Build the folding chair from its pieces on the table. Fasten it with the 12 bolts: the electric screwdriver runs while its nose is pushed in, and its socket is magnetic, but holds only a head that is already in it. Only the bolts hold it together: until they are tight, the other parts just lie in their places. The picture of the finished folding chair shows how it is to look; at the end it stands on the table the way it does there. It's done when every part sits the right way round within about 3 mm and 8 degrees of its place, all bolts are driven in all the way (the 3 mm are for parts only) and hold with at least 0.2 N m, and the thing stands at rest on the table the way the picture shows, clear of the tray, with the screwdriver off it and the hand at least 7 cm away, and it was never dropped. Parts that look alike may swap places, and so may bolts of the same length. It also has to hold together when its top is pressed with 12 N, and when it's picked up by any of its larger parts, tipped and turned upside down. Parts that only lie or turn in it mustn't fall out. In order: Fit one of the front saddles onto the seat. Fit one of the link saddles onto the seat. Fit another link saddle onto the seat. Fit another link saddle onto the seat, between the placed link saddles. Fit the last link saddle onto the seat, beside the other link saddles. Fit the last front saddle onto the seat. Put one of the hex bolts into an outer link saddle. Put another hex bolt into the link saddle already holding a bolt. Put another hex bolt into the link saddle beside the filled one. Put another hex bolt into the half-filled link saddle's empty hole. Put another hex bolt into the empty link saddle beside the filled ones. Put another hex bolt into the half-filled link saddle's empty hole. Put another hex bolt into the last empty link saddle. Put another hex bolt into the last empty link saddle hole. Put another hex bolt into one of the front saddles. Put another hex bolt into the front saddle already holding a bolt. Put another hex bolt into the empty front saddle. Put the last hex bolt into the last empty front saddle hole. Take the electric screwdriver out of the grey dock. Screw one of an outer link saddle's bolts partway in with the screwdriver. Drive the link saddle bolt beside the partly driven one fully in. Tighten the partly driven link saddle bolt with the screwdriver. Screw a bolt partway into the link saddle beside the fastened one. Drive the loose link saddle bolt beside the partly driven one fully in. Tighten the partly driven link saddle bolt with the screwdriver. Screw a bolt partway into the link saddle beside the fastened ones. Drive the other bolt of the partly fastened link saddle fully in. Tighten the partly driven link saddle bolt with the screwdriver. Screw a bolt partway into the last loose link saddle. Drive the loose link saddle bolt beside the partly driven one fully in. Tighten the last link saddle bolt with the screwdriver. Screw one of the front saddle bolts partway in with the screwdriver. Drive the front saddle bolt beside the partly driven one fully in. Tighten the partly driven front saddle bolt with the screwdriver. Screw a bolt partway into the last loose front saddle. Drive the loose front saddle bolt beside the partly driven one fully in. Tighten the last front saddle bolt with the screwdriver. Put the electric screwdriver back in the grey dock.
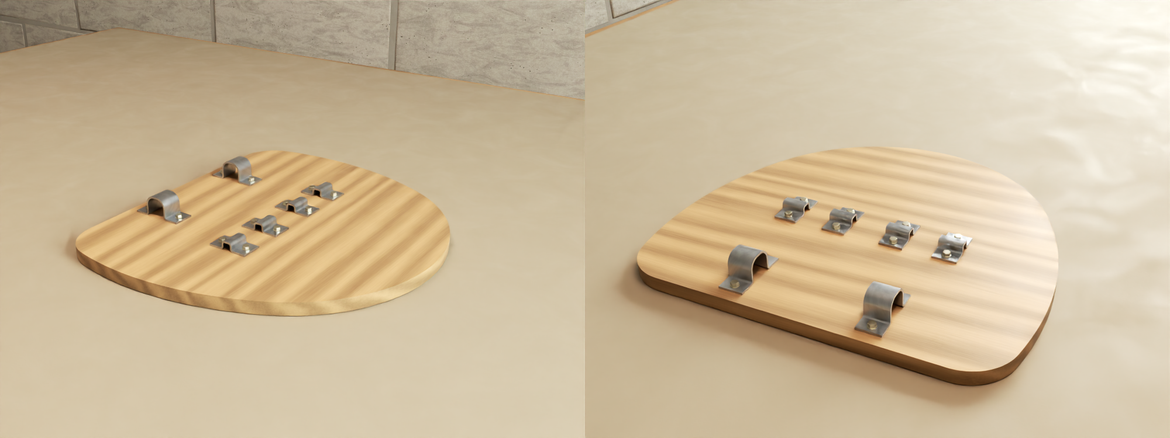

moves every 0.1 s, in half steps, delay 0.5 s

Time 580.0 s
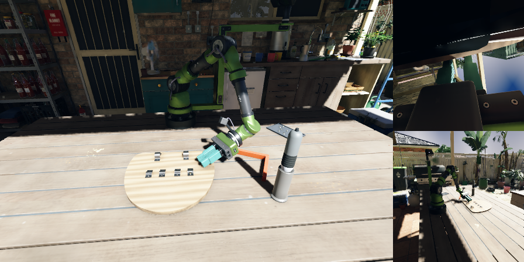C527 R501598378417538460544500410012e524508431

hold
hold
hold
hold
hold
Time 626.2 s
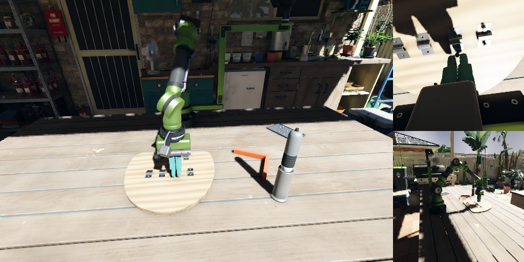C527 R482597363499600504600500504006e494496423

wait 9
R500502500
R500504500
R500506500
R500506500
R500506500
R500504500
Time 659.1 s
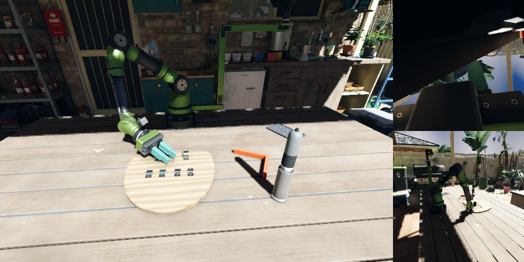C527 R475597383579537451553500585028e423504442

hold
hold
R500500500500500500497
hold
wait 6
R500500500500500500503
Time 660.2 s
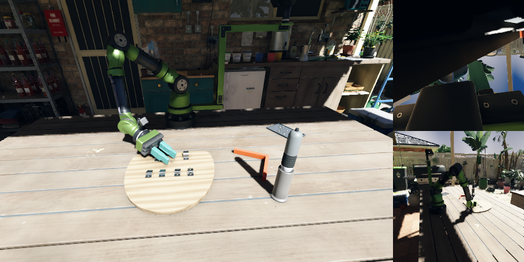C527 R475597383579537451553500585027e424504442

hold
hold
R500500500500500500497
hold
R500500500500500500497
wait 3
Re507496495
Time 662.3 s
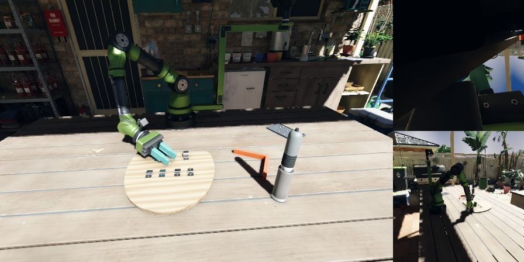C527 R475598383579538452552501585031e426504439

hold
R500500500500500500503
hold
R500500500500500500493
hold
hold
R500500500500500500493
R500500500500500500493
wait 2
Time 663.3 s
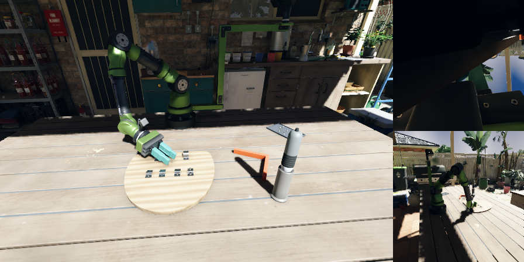C527 R475598383579538452552501585025e426504439

R500500500500500500493
hold
R500500500500500500495
hold
R500500500500500500493
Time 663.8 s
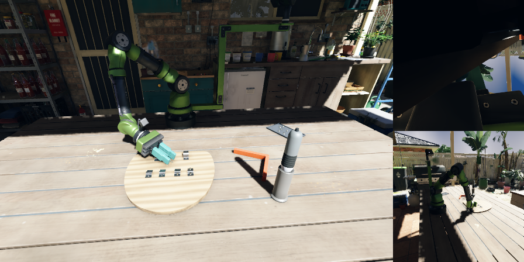C527 R475598383579538452552501585023e426504439

hold
R500500500500500500497
hold
hold
hold
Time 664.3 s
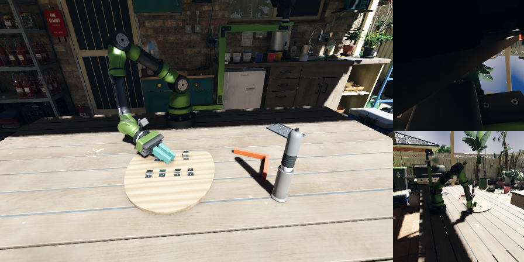C527 R475598383579538452552501585007e426504439

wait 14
R500498500503500503500
R500492500505500507500e524478497
R500486500508494512500e550460488
R501482498513484522500
R505482497515468532500
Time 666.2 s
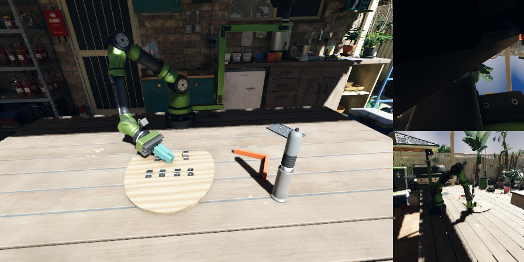C527 R475598383579538452552501585006e426504439

R510488495515450537500
R509494492513436543500
R508498491507430546500
R508500491502426547500
R508502491496424547500
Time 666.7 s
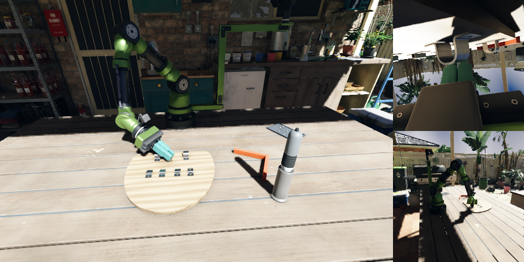C527 R476594383577554465541501591006e439494437

R507504492489424546500
R507504495483424544500
R507504492476424540500
R506502490472424534500
R506502490472422526500
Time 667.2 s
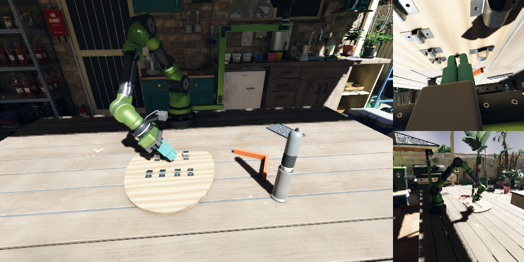C527 R478593380553584512477500597006e456491429

R506502490473418519500
R505502488474420514500
R502504489476424509500
R505508491480438504500
R502512494486458501500
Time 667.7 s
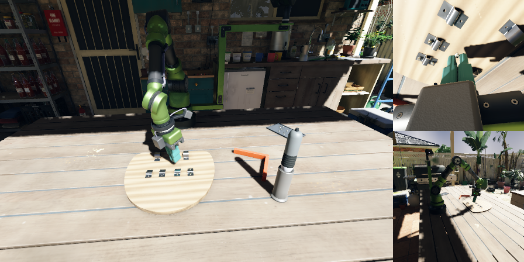C527 R480594378507599511415500552006e469488430

R501512496493476499500
R498512499
hold
hold
R500500500
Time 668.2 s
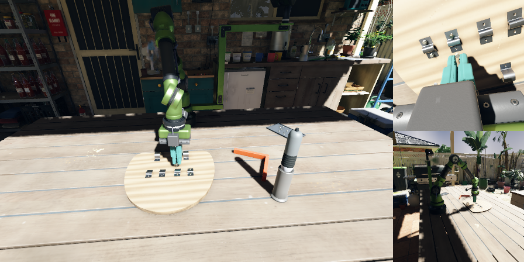C527 R481596375500600495400500501006e471485434

hold
hold
hold
hold
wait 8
R500502500
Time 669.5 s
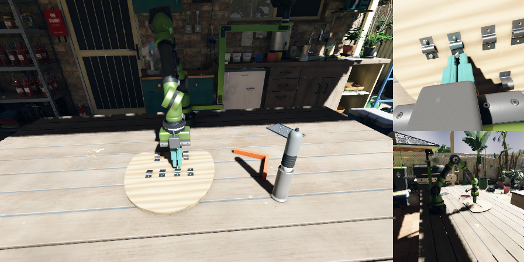C527 R481597375500600495400500497006e470486433

R502506501
R500508503
R500510503
R500510500
R500506500
R500504500
hold
R500502500
hold
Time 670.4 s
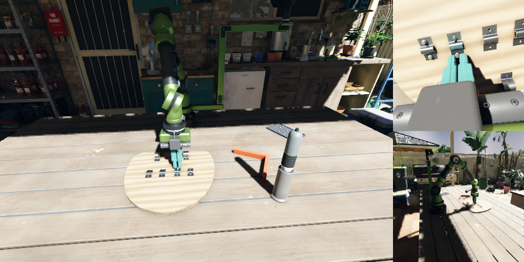C527 R481599375500600495400500497006e470486432

R501502498
R500502497
hold
hold
R500502500
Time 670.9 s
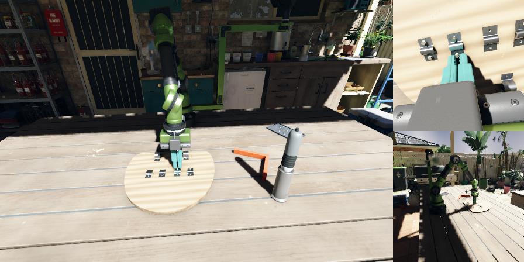C527 R481599375500600494400500497006e470486432

hold
R500502500
R502502501
R500504503
hold
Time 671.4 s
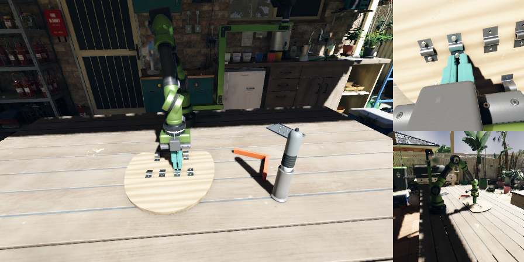C527 R481600375500600495400500497006e470487431

R497502500
hold
R497502500
R498502499
hold
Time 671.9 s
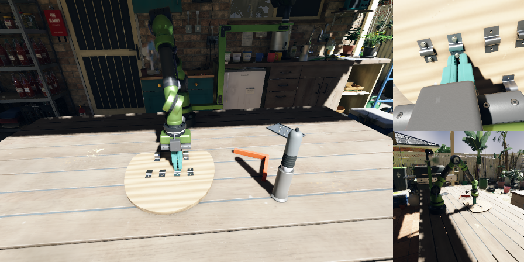C527 R481600375500600494400500497006e470487431

R500502497
R501502498
hold
hold
hold
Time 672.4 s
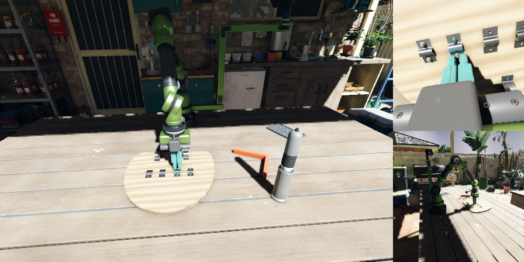C527 R481600375500600494400500497006e470487431

R502502501
hold
R500500500
hold
hold
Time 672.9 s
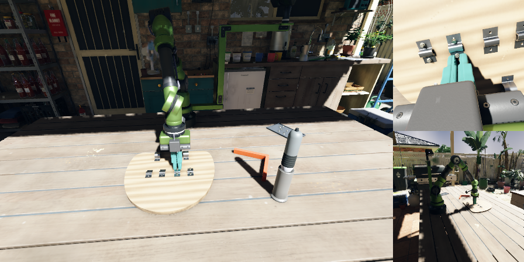C527 R481600375500600495400500497006e470487431

hold
hold
Re533496502
R500500500500500500520
hold
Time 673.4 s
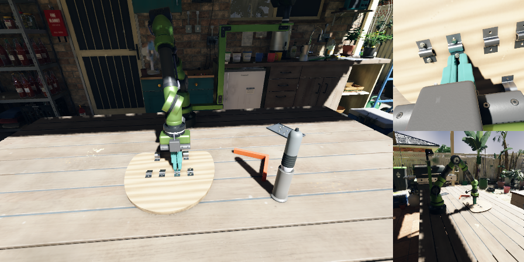C527 R481600375500600494400500497006e470487431

R500498500
hold
hold
hold
hold
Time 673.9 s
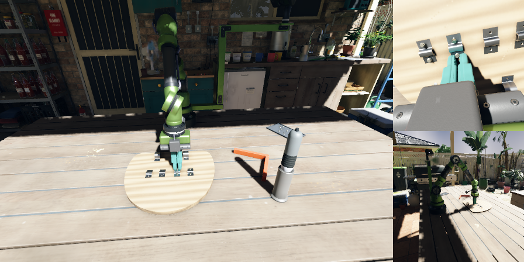C527 R481600375500600494400500497006e474487431

hold
hold
hold
hold
hold
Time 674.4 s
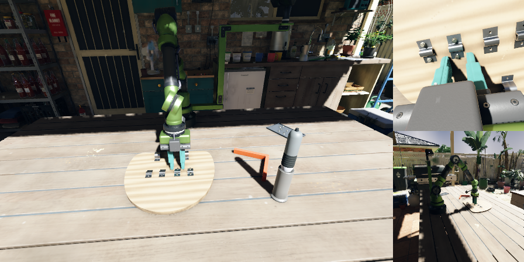C527 R481600375500600494400500497026e474486431

hold
hold
hold
hold
hold
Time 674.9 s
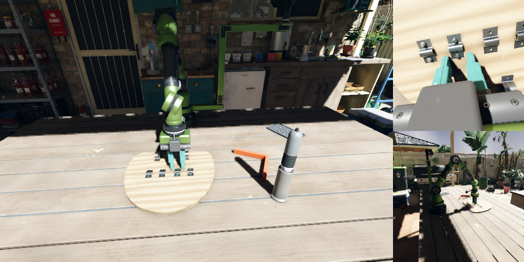C527 R481600375500600494400500497026e474486431

hold
hold
hold
hold
hold
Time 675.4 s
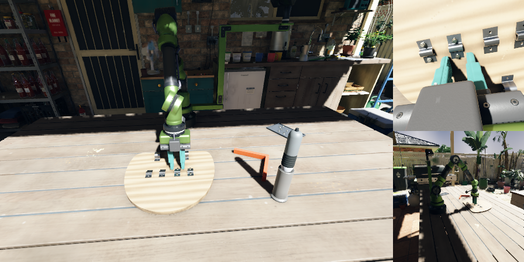C527 R481600375500600495400500497026e474486431

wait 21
R500498500
R500492500
R501484498
R503476500
R510472504499500502500
R523472510497500500504
R544480520496502499500
R566486528494502500500
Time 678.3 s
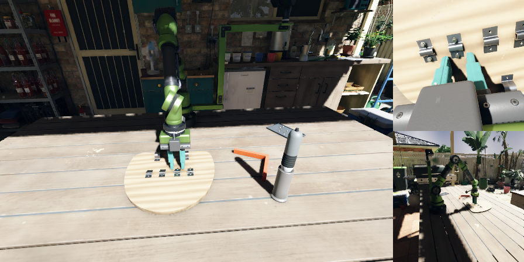C527 R481599375500600495400500497026e474486432

R583494536492504501500
R592498538492504501500
R595500541492504501500
R595500541492504501500
R596502539491504498500
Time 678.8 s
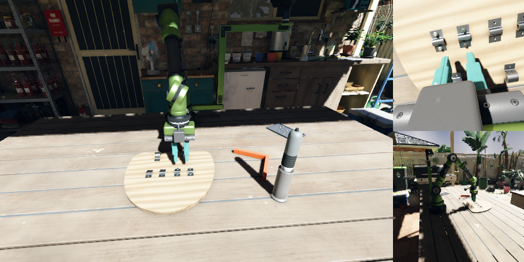C527 R488593378500600492400500498026e478482439

R595502538491504498500
R593502539492504501500
R593502539492506501500
R593500539490506499500
R593498539490504499500
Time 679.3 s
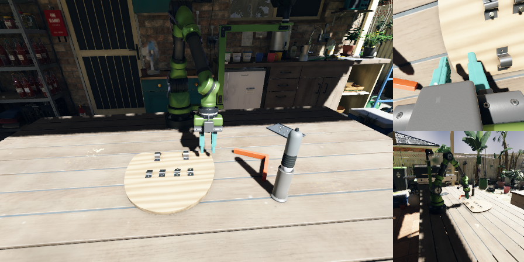C527 R513592388499599484400499501030e489480446

R595498541492504501500
R599500539492504501500
R599500539492504501500
R599498539492504501500e547524501
R597500538492504501500e542528489
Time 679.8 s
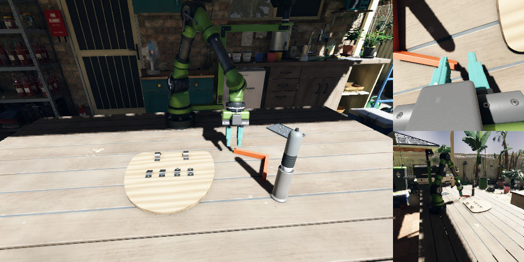C527 R538593399498597475400499505030e501481451

R595500538490504499500e543534482
R593500539490504499500e544538483
R592500541492504501500e549542484
R592498544492504501500e552550487
R592496544492504501500e555556492
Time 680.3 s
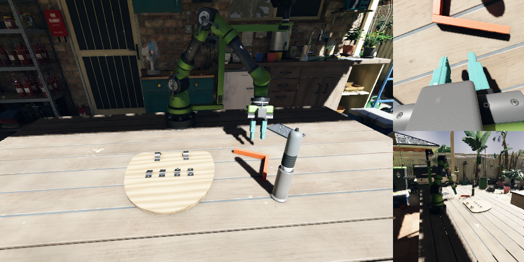C527 R564592410496595468400499509030e515487452

R593498542492504501500e559564496
R595502541492502501500e563574505
R583510533492502501500e559576509
R567516527493502499500e549572511
R545522516496502499500e534558506
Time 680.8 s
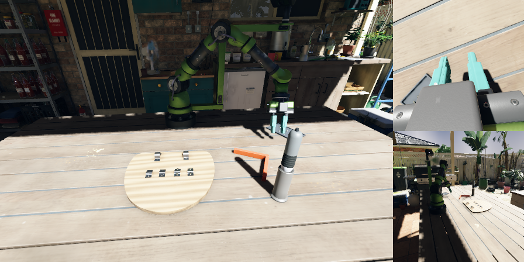C527 R592592422493591459401499514030e529500448

R525526508e520544499
R511522502
R503516500e502516491
R500508500
hold
